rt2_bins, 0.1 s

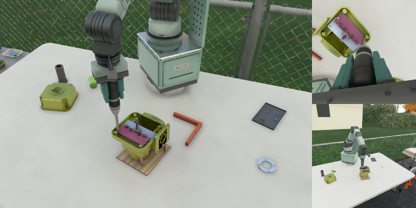R 359 341 289, -1 -1 -100, 100 0 -1, 36. Camera 514 995 810, -32 -69 -65, -91 42 0

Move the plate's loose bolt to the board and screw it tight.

0 128 127 128 128 128 128 255
